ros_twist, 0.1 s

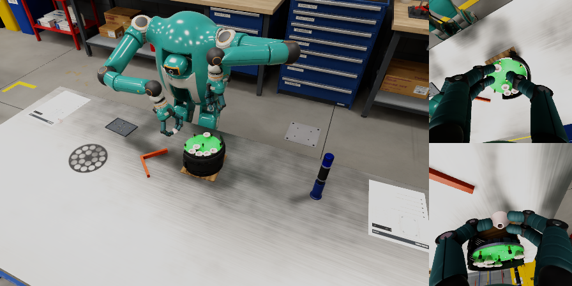R 391 112 95, -2 35 -94, -98 19 9, 20, tips 0 -20 130, 12 18 131, -12 16 131. L 340 298 252, 1 0 -100, 47 89 0, 18, tips 0 18 145, 12 -17 147, -12 -17 147. Base. Camera 1307 725 1007, -68 -30 -67, -40 91 -1

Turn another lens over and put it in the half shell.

right_twist: {linear: {x: -0.013, y: 0.005, z: 0.022}, angular: {x: 0.16, y: 0.07, z: 0.00}}
right_gripper: {position: 0.006}
right_thumb: {thumb_x: 0.000, thumb_y: 0.000, thumb_z: 0.000}
right_index: {index_x: 0.000, index_y: 0.000, index_z: 0.000}
right_middle: {middle_x: 0.000, middle_y: 0.000, middle_z: 0.000}
left_twist: {linear: {x: -0.006, y: -0.015, z: 0.000}, angular: {x: -0.11, y: 0.05, z: 0.09}}
left_gripper: {position: 0.018}
left_thumb: {thumb_x: 0.000, thumb_y: 0.000, thumb_z: 0.000}
left_index: {index_x: 0.000, index_y: 0.000, index_z: 0.000}
left_middle: {middle_x: 0.000, middle_y: 0.000, middle_z: 0.000}
cmd_vel: {linear: {x: 0.000, y: 0.000}, angular: {z: 0.00}}
